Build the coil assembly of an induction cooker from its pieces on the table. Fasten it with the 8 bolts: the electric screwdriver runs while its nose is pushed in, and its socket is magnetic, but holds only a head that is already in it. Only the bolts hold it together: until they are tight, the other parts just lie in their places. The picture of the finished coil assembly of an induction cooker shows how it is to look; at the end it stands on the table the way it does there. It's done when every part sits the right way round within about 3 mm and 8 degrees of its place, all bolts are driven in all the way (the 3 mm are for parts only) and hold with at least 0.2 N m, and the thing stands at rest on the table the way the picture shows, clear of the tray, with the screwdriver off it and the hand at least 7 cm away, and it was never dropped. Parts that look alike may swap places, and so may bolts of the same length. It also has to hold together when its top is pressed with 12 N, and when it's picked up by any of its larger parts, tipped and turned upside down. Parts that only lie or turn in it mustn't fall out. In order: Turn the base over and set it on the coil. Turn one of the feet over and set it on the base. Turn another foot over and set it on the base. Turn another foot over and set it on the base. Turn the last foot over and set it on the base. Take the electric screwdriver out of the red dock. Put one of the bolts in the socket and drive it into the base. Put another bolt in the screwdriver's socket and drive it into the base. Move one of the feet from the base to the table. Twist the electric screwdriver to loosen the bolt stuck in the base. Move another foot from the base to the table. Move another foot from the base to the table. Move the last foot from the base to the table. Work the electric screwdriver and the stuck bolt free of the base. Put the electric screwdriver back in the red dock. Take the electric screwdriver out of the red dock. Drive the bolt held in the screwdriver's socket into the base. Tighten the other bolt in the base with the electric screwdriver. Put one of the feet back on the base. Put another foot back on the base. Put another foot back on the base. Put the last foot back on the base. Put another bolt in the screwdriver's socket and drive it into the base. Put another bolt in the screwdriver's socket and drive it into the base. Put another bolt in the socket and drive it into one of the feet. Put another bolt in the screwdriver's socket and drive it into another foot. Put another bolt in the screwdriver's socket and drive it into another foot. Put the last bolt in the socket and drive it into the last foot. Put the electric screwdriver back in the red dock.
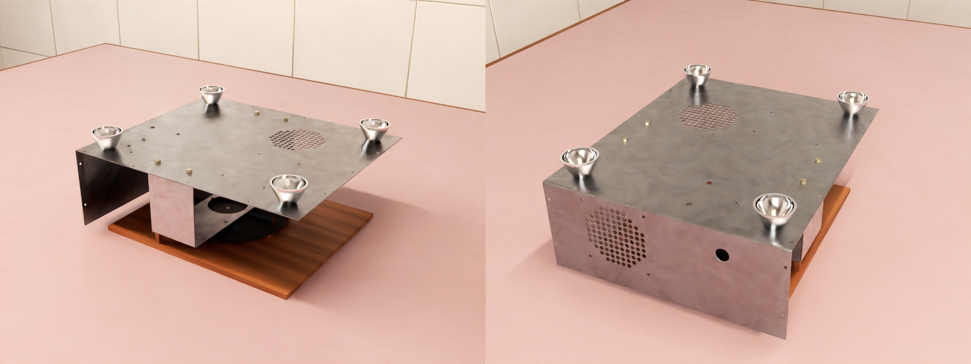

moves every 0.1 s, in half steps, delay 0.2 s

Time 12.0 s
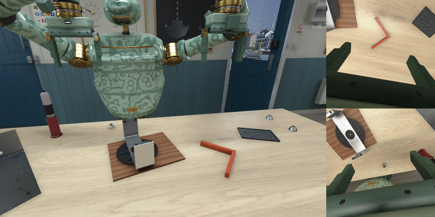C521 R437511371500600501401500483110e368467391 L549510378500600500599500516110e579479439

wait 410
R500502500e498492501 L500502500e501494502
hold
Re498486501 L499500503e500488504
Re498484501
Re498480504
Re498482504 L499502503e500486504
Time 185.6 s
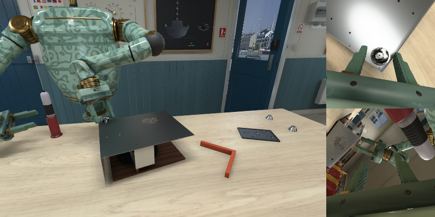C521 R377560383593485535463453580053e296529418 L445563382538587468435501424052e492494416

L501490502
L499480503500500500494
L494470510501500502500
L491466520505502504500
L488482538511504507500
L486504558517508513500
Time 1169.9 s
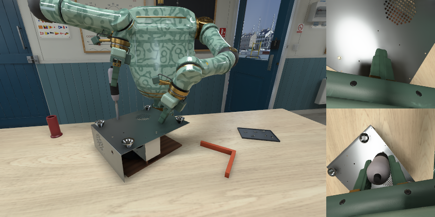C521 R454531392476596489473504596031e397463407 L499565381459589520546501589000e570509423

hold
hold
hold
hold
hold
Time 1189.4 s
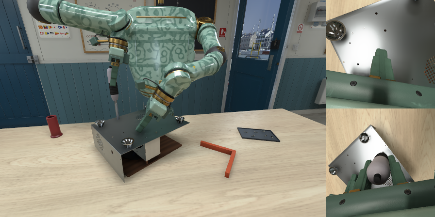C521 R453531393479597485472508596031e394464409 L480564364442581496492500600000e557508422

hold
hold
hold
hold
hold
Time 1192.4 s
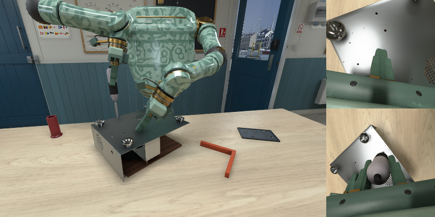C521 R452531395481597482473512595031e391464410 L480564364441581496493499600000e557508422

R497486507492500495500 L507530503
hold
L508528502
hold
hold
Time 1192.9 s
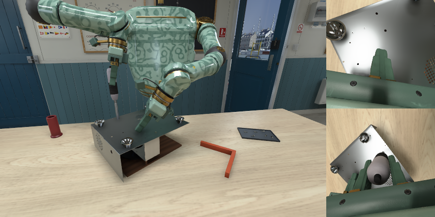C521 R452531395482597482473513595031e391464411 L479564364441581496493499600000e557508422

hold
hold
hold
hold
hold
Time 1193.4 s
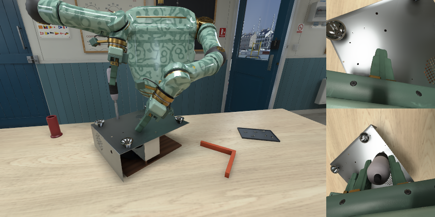C521 R452531395482597482473512595031e391464411 L479564364441581496493499600000e557508422

hold
hold
hold
hold
hold
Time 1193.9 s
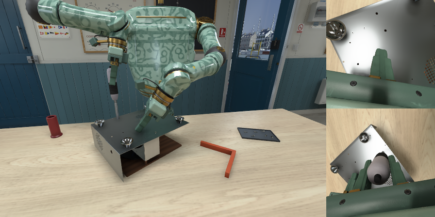C521 R452531395482597482473512595031e391464411 L479564364441581496493499600000e557508422

hold
hold
hold
hold
hold
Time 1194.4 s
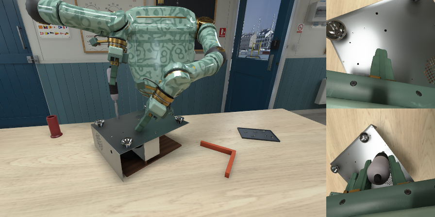C521 R452530395482597482473512595031e391464411 L479564364441581496493499600000e557508422

hold
hold
hold
hold
hold
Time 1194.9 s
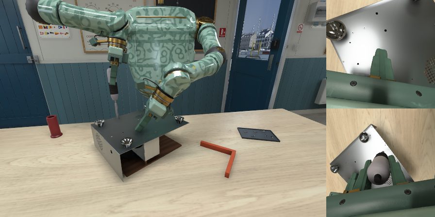C521 R452530395482597483473512595031e391464411 L479564364441581496493499600000e557508422

hold
hold
hold
hold
hold
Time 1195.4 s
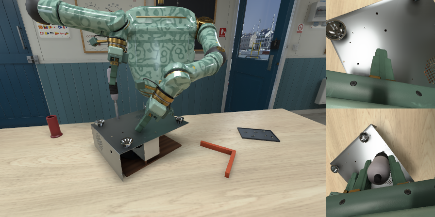C521 R452530395482597482473513595031e391464411 L479564364441581496493499600000e557508422

R495488503
hold
R496486505493502497500
hold
R496486505
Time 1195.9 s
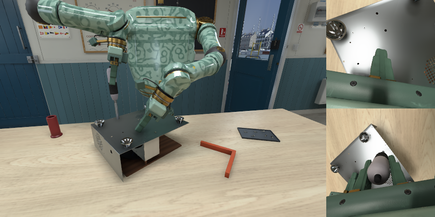C521 R452530395483597483473512595031e391464411 L479564364441581496493499600000e557508422

R498498501500500500500 L498498501500500500500
hold
hold
L501504502
hold
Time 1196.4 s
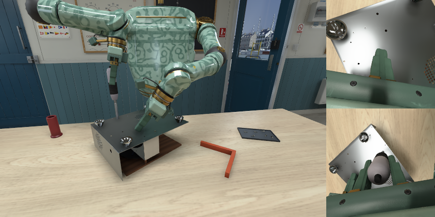C521 R452530395482597484473510596031e391464411 L479564364440580497493499600000e557508422

hold
hold
hold
hold
hold
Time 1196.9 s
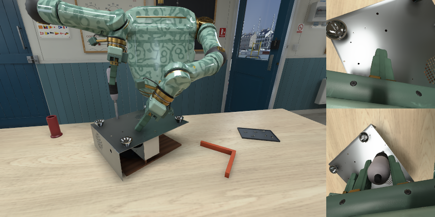C521 R452530395482597484473510596031e391464411 L479564364440580497493499600000e557508422

hold
hold
hold
hold
hold
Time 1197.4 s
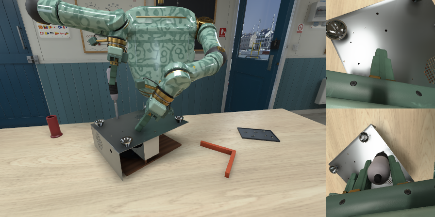C521 R452530395482597484473510596031e391464411 L479564364440580497493499600000e557508422

hold
hold
hold
hold
hold
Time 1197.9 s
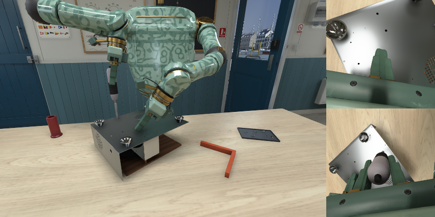C521 R452530395482597484473511596031e391464411 L479564364441580497493499600000e557508422

hold
hold
hold
hold
hold
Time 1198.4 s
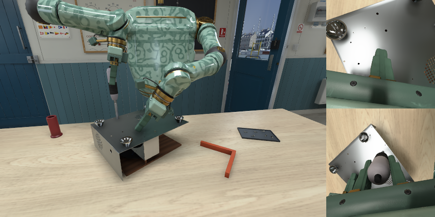C521 R452530395482597484473510596031e391464411 L479564364440580497493499600000e557508422

hold
hold
hold
hold
hold
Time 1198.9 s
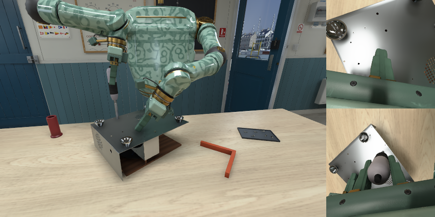C521 R452530395482597484473510596031e391464411 L479564364441580496493499600000e557508422

hold
hold
hold
hold
hold
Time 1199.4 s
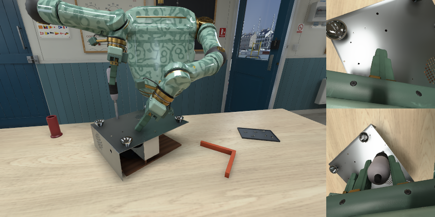C521 R452530395482597484473510596031e391464411 L479564364441580497493499600000e557508422

hold
hold
hold
hold
hold
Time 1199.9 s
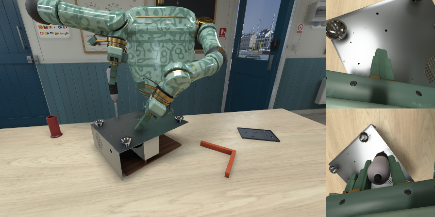C521 R452530395482597484473510596031e391464411 L479564364441580497493499600000e557508422

hold
hold
hold
hold
hold
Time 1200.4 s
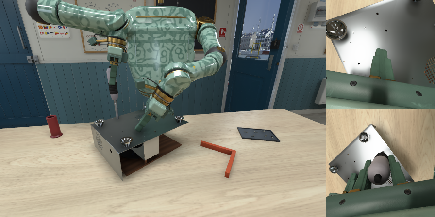C521 R452530395482597484473510596031e391464411 L479564364441580496493499600000e557508422

hold
hold
hold
hold
hold
